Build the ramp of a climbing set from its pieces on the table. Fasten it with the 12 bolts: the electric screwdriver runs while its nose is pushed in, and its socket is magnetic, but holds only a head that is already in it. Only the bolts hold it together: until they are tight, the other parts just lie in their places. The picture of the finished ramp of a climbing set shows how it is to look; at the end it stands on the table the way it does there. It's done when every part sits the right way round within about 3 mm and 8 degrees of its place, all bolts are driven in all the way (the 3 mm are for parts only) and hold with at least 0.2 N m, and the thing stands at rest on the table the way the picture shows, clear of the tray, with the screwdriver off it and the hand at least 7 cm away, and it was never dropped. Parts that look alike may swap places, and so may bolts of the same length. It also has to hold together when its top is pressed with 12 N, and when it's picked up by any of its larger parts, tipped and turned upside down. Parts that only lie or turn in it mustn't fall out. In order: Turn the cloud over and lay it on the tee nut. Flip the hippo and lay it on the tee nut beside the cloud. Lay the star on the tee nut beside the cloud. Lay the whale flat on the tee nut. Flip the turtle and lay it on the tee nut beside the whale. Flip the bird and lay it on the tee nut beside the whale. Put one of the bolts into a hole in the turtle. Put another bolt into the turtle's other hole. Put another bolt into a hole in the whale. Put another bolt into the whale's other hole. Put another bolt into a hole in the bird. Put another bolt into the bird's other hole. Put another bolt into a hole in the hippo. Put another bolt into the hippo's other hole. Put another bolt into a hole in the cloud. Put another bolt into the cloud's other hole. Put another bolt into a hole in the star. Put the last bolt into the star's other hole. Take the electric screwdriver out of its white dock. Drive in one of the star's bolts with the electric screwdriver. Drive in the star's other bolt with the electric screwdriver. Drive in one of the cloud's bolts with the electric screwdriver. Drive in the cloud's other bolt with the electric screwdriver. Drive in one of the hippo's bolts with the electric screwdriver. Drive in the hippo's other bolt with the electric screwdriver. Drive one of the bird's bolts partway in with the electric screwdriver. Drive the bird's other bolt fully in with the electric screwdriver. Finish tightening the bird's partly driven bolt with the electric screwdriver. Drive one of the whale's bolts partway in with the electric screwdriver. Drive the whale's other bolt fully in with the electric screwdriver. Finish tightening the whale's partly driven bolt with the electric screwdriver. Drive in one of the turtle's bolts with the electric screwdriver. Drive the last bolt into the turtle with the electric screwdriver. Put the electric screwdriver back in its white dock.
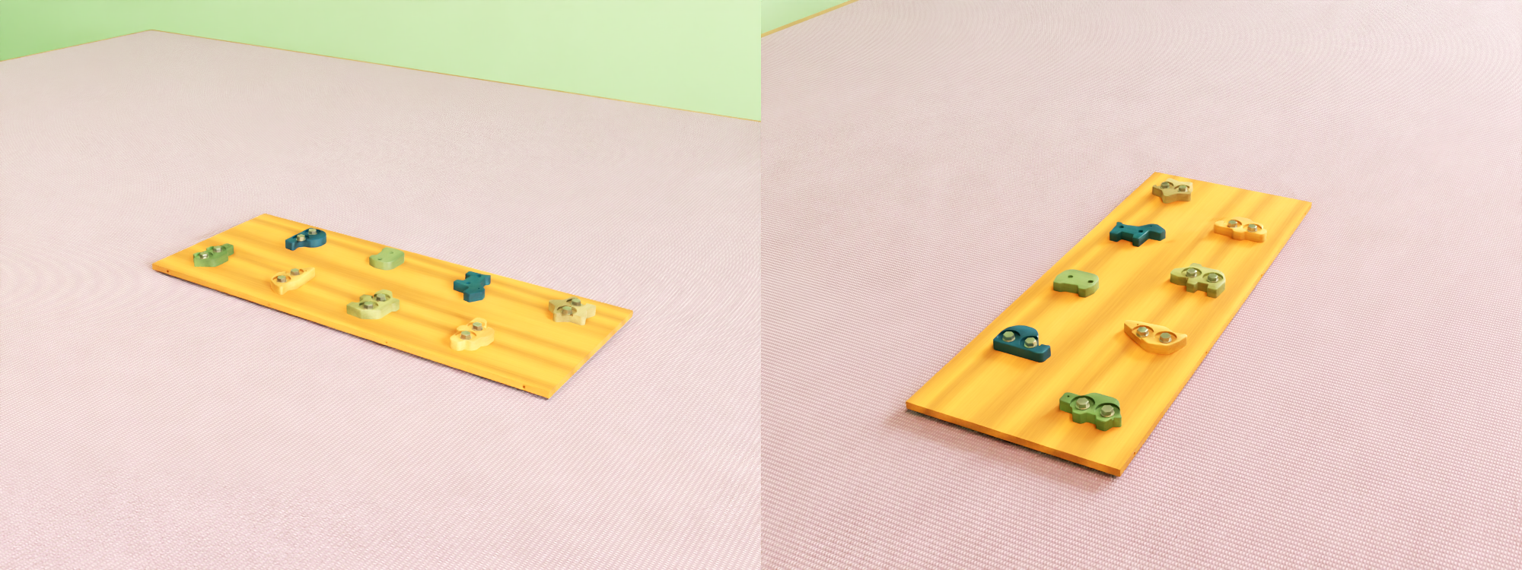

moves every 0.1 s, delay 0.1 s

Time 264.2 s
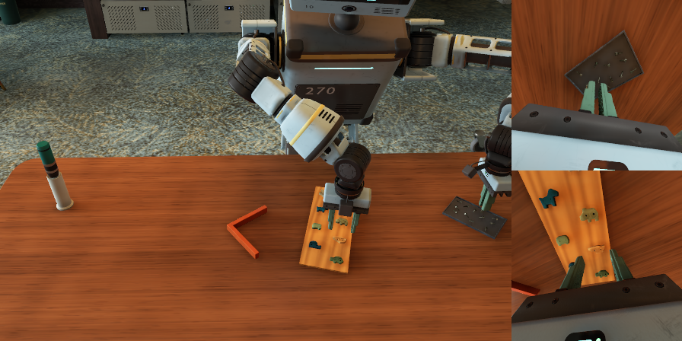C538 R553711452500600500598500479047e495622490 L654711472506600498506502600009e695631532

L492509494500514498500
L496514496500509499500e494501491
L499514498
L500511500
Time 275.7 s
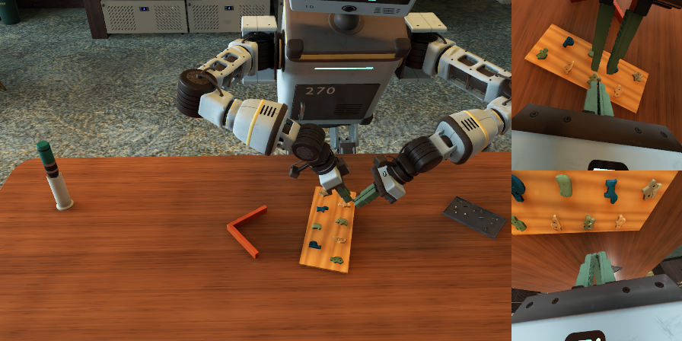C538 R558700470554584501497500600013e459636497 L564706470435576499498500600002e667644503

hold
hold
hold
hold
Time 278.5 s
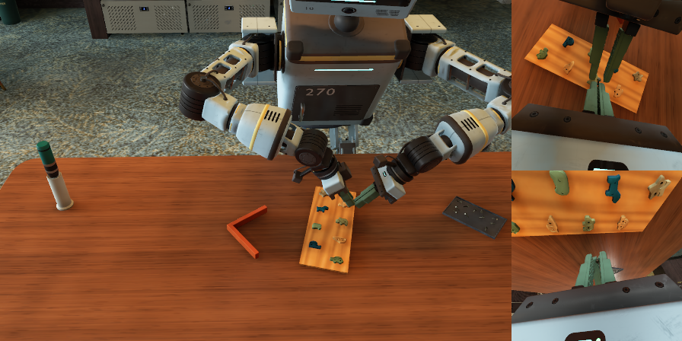C538 R561704470555583501498500600013e461637496 L564706470435576499498500600002e667643503

hold
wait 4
R500500499500500499487
hold
R500500500
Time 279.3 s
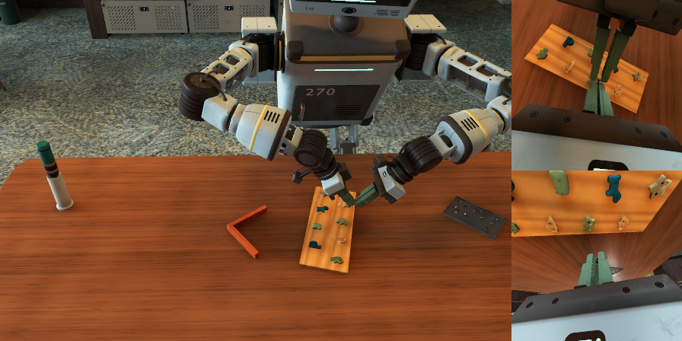C538 R561704470556583501498500600007e461638496 L564706470435576499498500600002e667643503

hold
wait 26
L500500500500500500514
L500500500500500500508
hold
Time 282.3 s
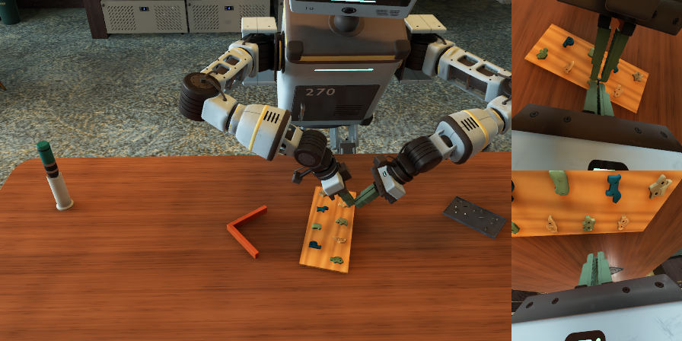C538 R561704470556583501498500600006e461638496 L564706470435576499498500600008e667643503

hold
hold
R499499500 L501500500
R498497500 L504500500
R495493499500501501500 L510500500
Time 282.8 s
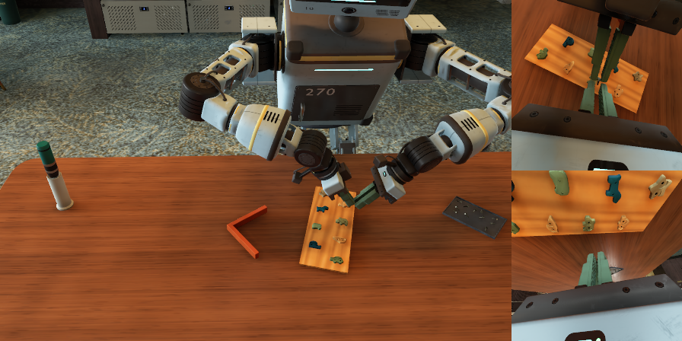C538 R561704470556583501498500600006e461638496 L565706470435576499498500600010e667643503

R492491495501501503500 L518501501499501499500
R489493485502503508500 L528502502496504497500
R487498474502505514500 L536503503493509494500
R486505463503508519500 L544503503489514489500e520490516
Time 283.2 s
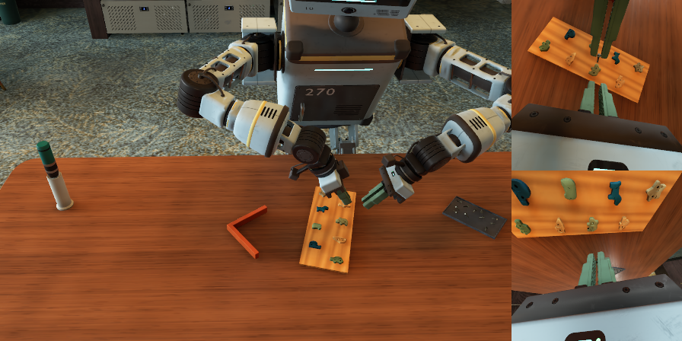C538 R557701467551586501500499600006e461635497 L572707470436577498501503600010e673644507

R485510456503510523500 L549503503487517486500
R484511453502510525500e551489487 L551503502487519485500
R485511456500510524500 L552502502488521484500
R488514465499508519500 L552502502489521484500
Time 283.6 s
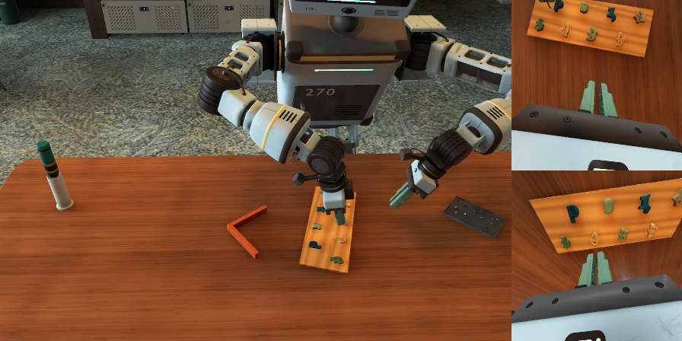C538 R550704449522598501514496599006e477631491 L593708471451587497526518595010e682639514

R491519476500506514500 L552504503490521484500
R495514487499503507500 L552501502491522484500
R498511496499501503500 L551501503493523483500
R499506499 L551501503494523483500
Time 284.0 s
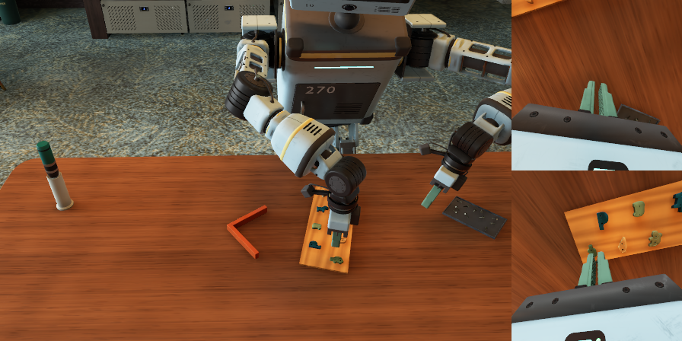C538 R547710438501600501524499597006e492633489 L613709472468595495556523580010e689636522

L551502502495523484500
L550504502496523484500
L544507501497520485500e507497512
L532512500499514489500
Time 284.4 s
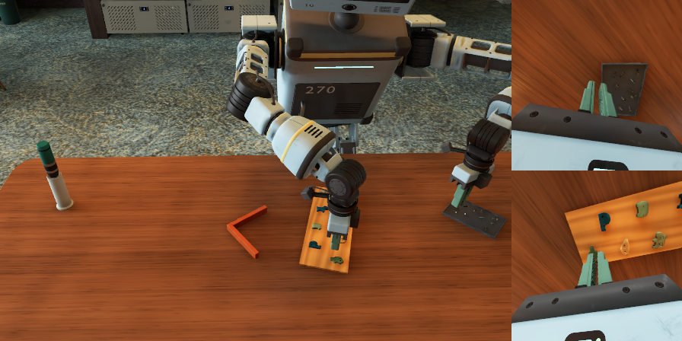C538 R546712437500600500524500597006e493634488 L638710473493599493586510549010e694635530

L521517500500509493500
L510517501
L503512501500501499500
L500506500
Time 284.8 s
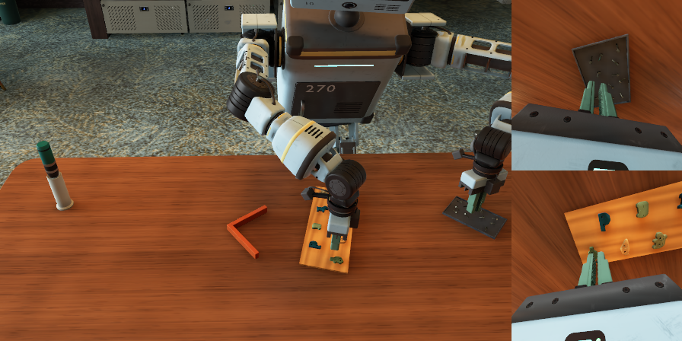C538 R546712437500600500524500597006e493634489 L648716473503600492593500536010e695636532

hold
hold
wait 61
R501501499 L500502500500501500504
R502503497 L500505500
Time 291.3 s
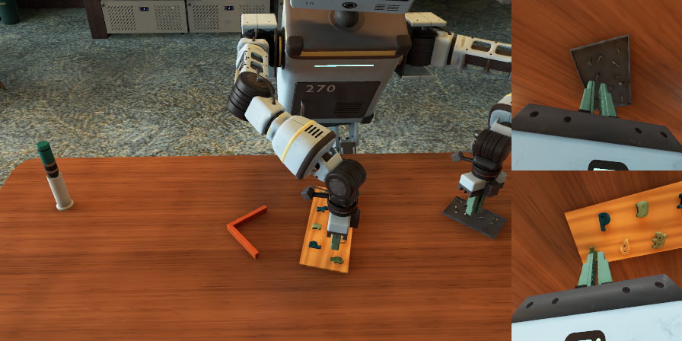C538 R546712437500600500524500597006e493634489 L648718473503600492593500536010e695637531

R504507495 L500508500500501500500
R504510493 L500510500500502500497
R504512493 L500510500
R503510494 L499508500
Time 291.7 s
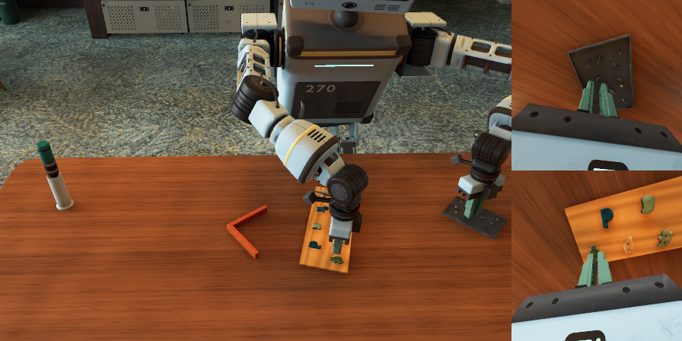C538 R547715435500600500524500597006e496637488 L648721473503600492594500534011e694638531

R501508497 L499505500
R501506499 L500502500
R500504500 L500501500
hold
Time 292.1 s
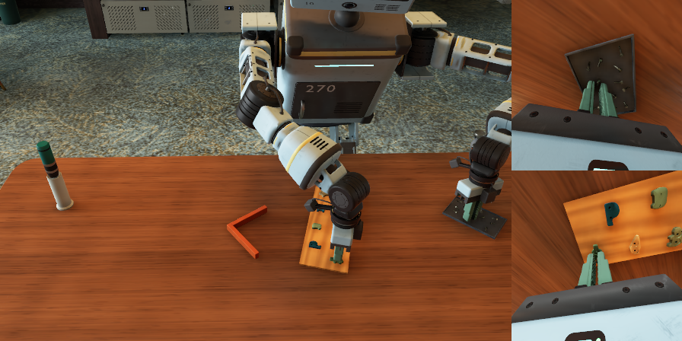C538 R548718434500600500524500597006e499640488 L648723473503600492594500533011e694639530

R499502500
hold
R500501500
hold
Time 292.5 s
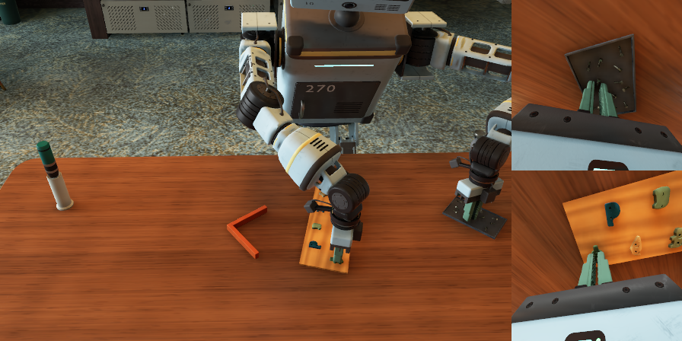C538 R548719434500600500524500597006e499640488 L648723473503600492594500533011e694639530

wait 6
R500501500
hold
R500502500
R500502500
hold
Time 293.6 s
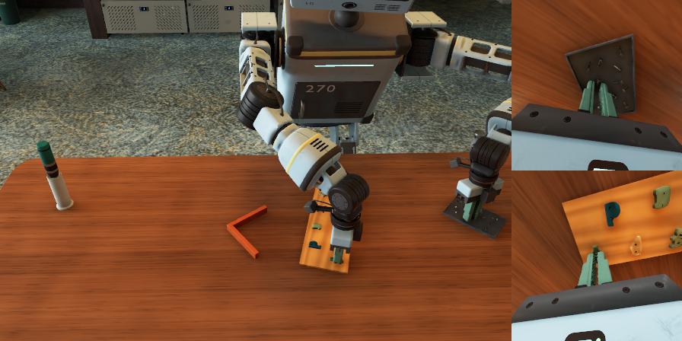C538 R548720434500600500524500597006e499641488 L648723473503600492594500533011e694639530

hold
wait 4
R500500500500500500514 L500501500500500500497
R500500500500500500506
L500501500500500500497
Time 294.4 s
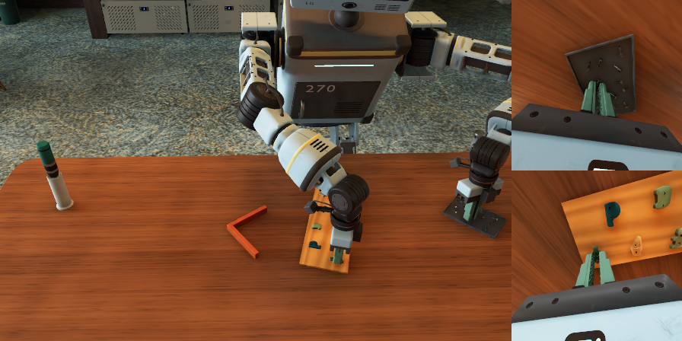C538 R548720434500600500524500597019e499641488 L648723473503600492594500533006e694639530

hold
hold
hold
hold
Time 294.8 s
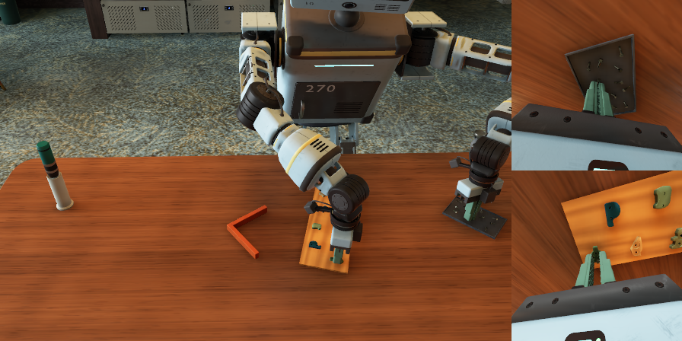C538 R548720434500600500524500597012e499641488 L648723473503600492594500533002e694639530

hold
hold
R500498499
R500496500
